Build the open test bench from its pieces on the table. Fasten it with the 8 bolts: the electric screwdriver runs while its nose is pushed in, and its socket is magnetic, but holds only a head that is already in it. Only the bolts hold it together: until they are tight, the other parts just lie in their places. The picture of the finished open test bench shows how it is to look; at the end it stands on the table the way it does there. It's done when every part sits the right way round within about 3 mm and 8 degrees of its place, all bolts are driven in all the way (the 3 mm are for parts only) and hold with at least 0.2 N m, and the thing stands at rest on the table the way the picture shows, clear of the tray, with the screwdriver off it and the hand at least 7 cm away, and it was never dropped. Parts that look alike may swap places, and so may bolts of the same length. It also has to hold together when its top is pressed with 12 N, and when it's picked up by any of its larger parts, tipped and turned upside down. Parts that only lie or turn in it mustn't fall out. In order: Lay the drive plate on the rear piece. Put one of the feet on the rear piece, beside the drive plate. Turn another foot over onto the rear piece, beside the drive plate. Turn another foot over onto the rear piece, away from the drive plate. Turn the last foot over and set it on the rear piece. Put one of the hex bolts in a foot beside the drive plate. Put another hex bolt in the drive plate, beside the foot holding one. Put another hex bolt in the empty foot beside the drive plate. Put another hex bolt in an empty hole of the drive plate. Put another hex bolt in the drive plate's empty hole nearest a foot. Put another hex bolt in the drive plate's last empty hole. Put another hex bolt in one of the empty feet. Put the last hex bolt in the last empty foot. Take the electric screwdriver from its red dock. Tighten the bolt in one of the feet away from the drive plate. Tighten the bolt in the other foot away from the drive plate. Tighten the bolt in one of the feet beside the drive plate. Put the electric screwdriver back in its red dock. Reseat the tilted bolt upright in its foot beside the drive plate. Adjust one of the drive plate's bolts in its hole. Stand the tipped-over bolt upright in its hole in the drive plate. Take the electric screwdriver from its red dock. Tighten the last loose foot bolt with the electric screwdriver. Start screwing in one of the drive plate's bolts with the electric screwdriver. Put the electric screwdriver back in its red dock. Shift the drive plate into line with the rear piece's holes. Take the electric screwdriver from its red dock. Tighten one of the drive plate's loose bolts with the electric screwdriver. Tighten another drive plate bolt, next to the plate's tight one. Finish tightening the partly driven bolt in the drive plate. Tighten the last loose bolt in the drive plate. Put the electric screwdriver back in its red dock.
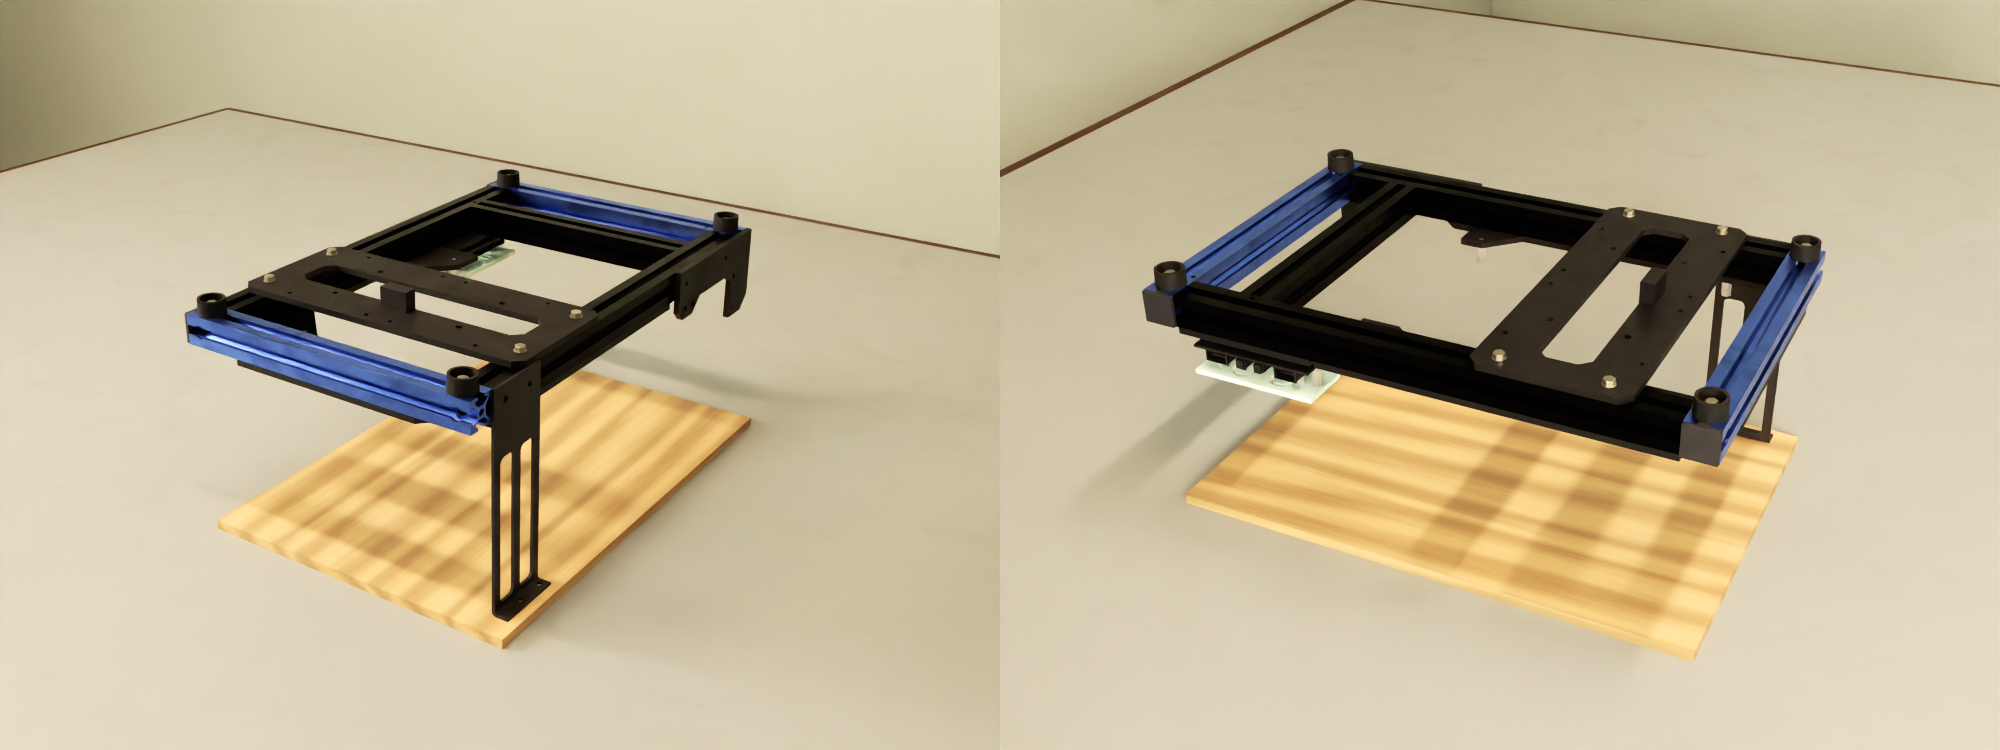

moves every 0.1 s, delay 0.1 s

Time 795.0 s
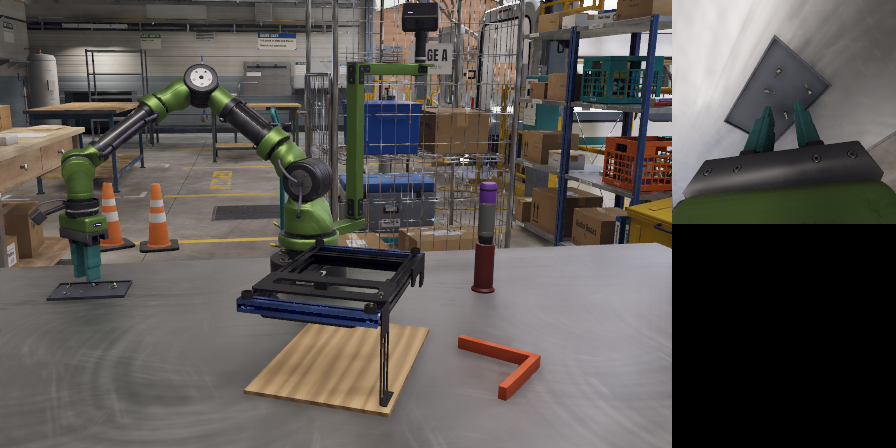C513 R374601565500600500417500556030e429505605

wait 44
R500500500500500500483
Re498503503
R500501500500499500500
R500503500e497505505
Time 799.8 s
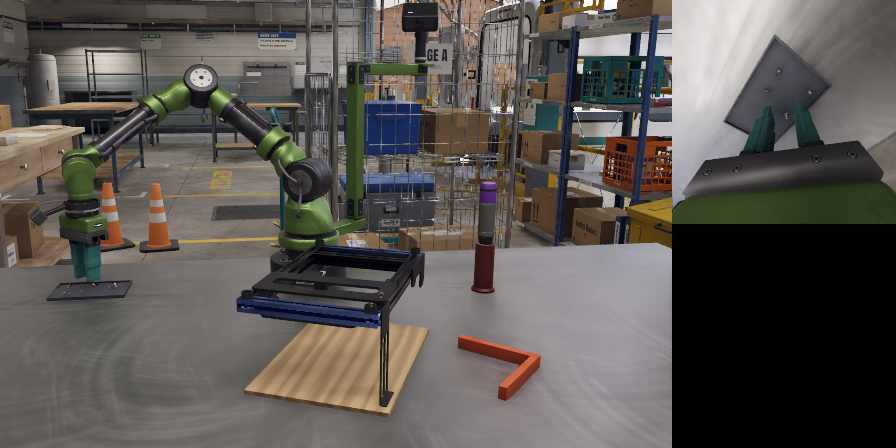C513 R374601565500600500417500556026e429505606

R500504500500499500500
R501505500500498500500
R501506499500498500500e497505502
R501507499500498500500
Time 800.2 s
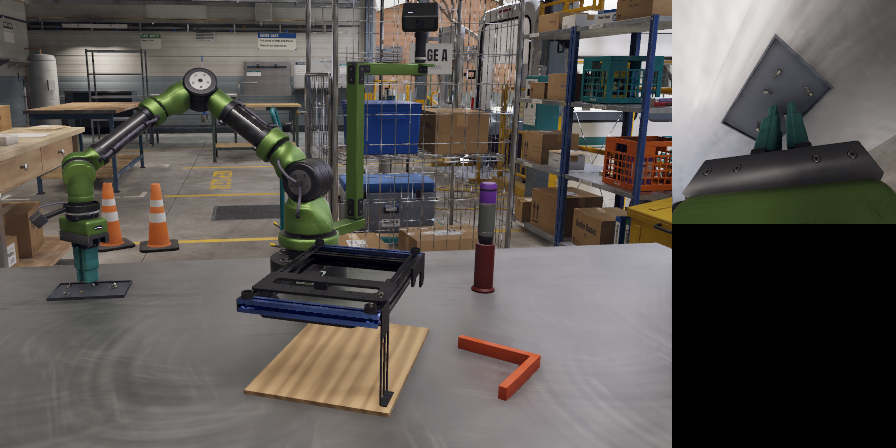C513 R374603565500600500416500554013e428507607

R500507500500498500500
R500505500
R500504500
hold
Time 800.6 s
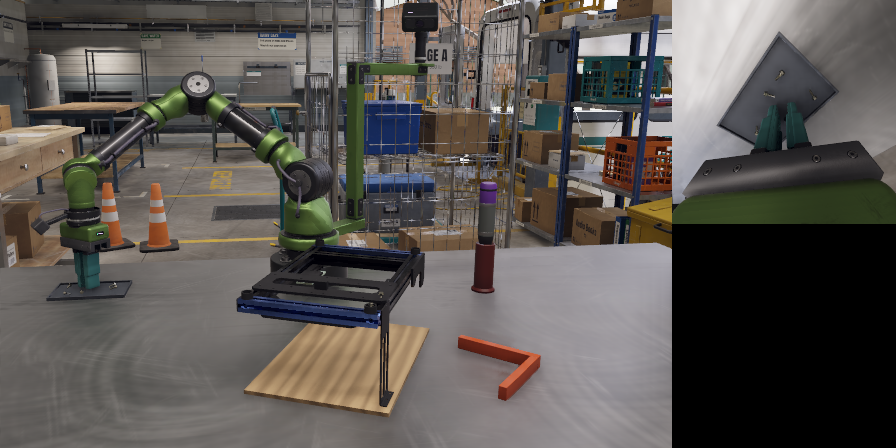C513 R375606565500600500414500552013e427509608

R500502501
R500501500500500500487
hold
hold
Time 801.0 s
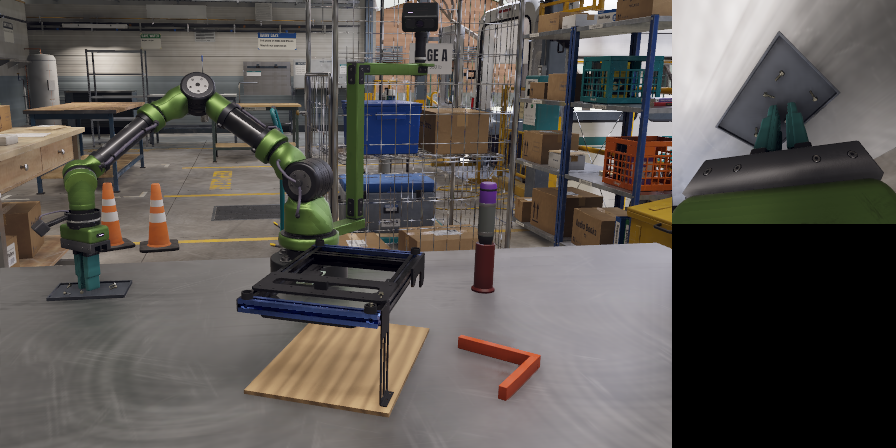C513 R375607565500600500414500552013e426509608

hold
hold
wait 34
R500499501
R500494501
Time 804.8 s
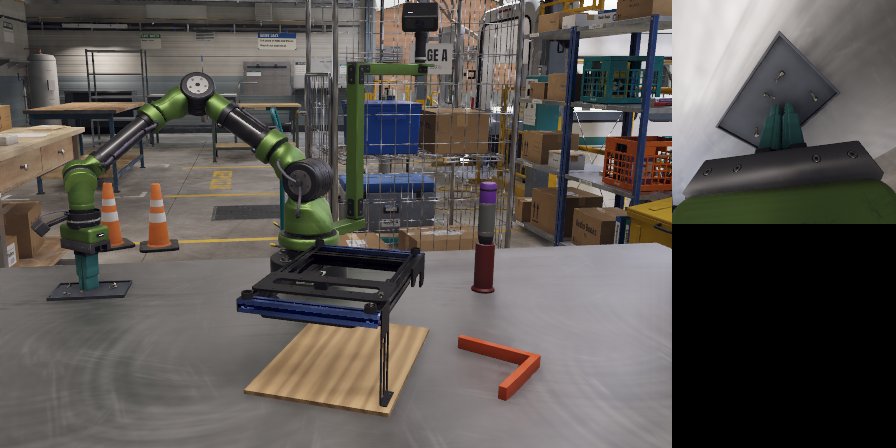C513 R375607565500600500414500552006e426509608

R500487500
R499479499
R499474499
R500478499
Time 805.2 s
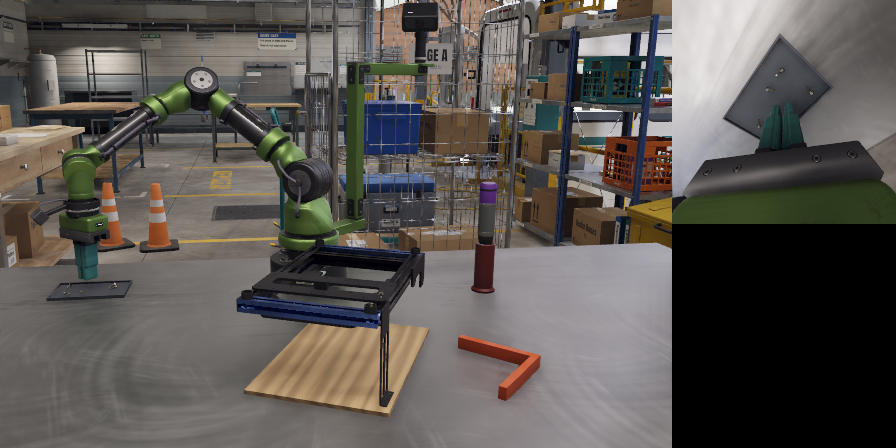C513 R375600565500600500414500552006e428507608

R500485499
R500491500
R500495501
hold
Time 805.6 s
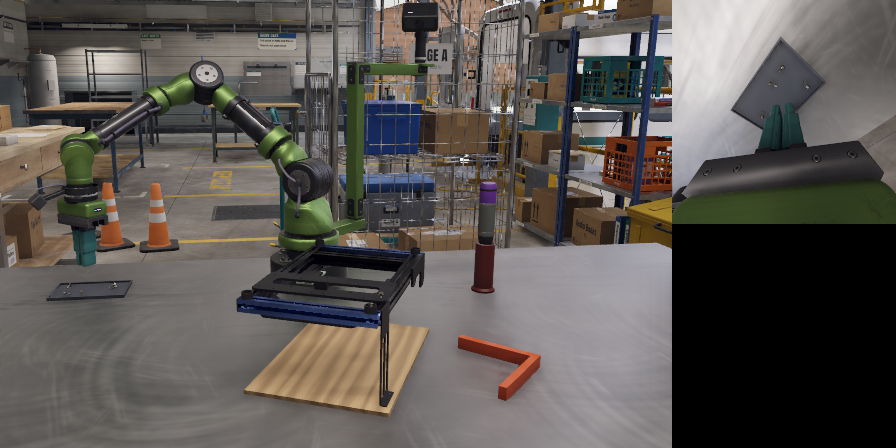C513 R375594565500600500414500552006e431503608

R500499500
hold
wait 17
R500499499500499500500
R503497496498498499500
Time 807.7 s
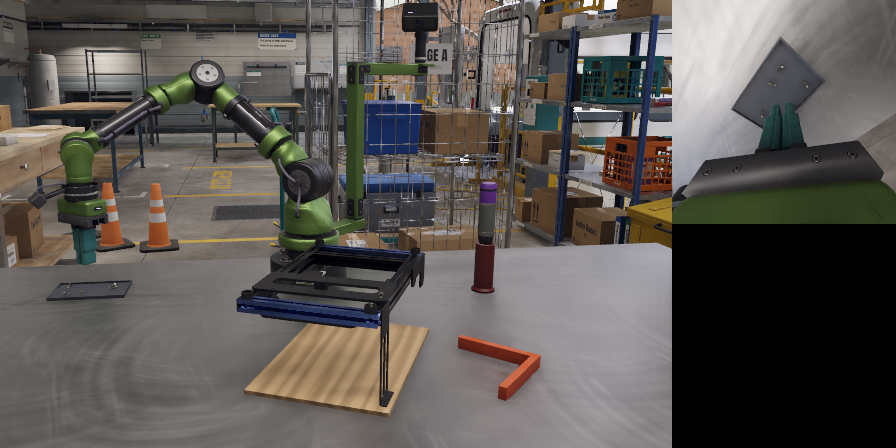C513 R375593565500600500414500552006e431503608

R507494491495497499500
R512491485492496499500
R517489480490494498500
R522486475488491498500
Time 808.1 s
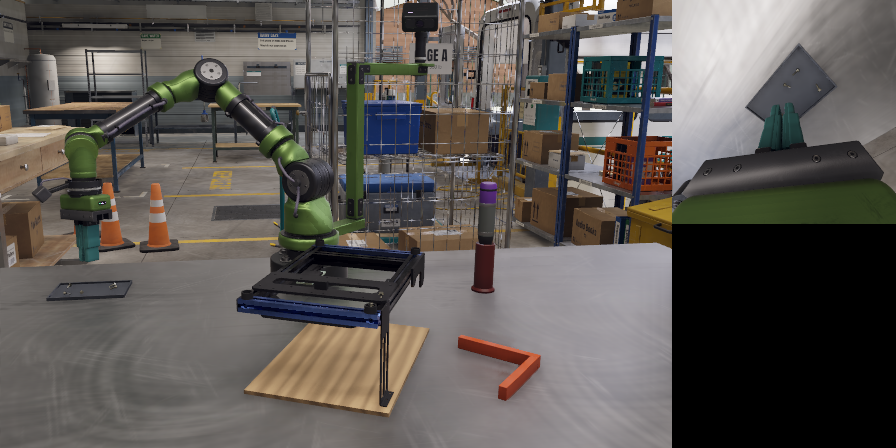C513 R379590560502600491412506547006e433502610

R525485471486490498500
R525485470485489499500
R524485471485488499500e504506517
R525485472486488499500
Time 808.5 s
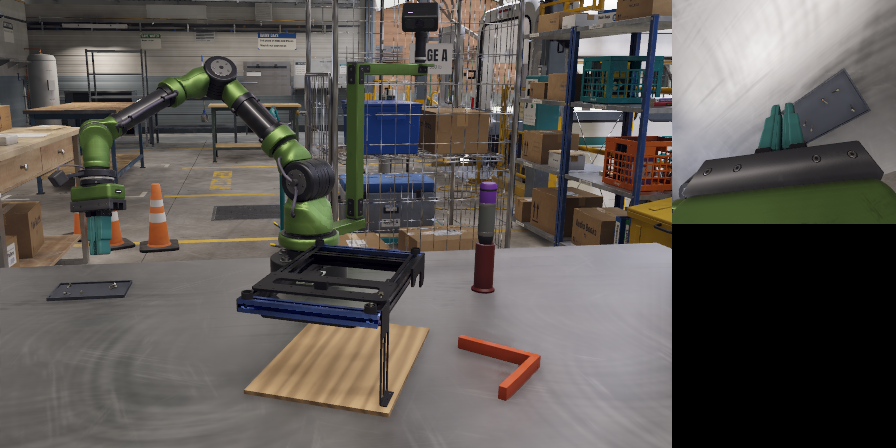C513 R389583548506595471406515529006e437501615

R527485472487488500500
R528486471487487500500
R529486471487487500500e496512512
R529486471487487500500
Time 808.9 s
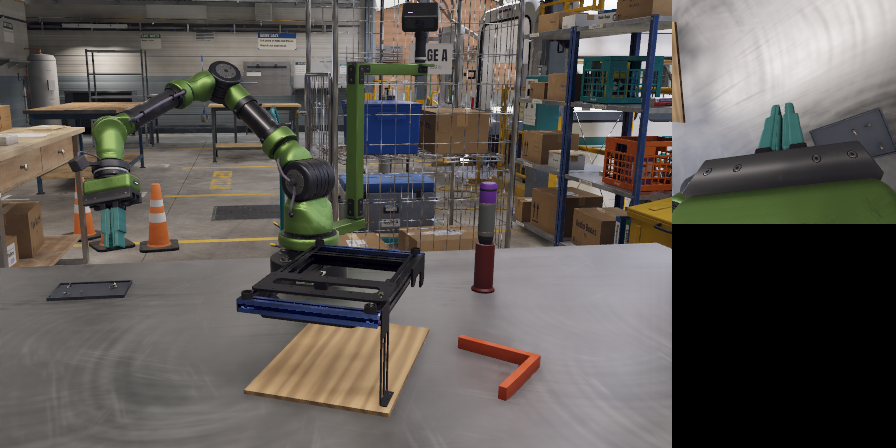C513 R402577535514588454402519507006e438503621

R530486471488486500500
R531485471488486500500
R533484471488486500500
R534485470487486500500e487516499
